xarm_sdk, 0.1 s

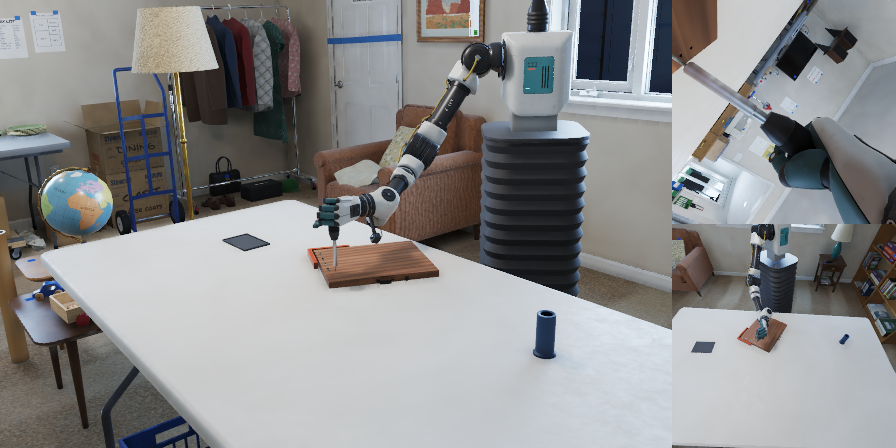R 494 -638 180, 3 -100 -1, 100 3 4, 0, tips 35 64 102, 20 38 68, 6 37 68, -9 34 62, -23 34 57. Base. Camera 2206 -254 692, -94 -17 -29, -17 98 -4
arm.set_servo_cartesian([493.5, -638.2, 180.3, 102.2, 87.7, 14.1])
arm.set_gripper_position(0)
arm.move_thumb(34.9, 64.5, 102.3)
arm.move_index(20.0, 37.9, 67.9)
arm.move_middle(5.7, 37.0, 67.6)
arm.move_ring(-9.2, 34.0, 61.6)
arm.move_little(-22.8, 34.2, 56.7)
base.move(0.0, 0.0, 0.0)

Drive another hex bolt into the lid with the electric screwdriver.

arm.set_servo_cartesian([493.6, -638.2, 180.4, 108.5, 87.6, 20.4])
arm.move_thumb(33.7, 67.0, 100.7)
arm.move_index(21.2, 46.8, 56.9)
arm.move_middle(4.7, 45.0, 56.6)
arm.move_ring(-9.5, 42.8, 51.5)
arm.move_little(-22.7, 43.3, 51.8)
base.move(0.0, 0.1, 0.0)
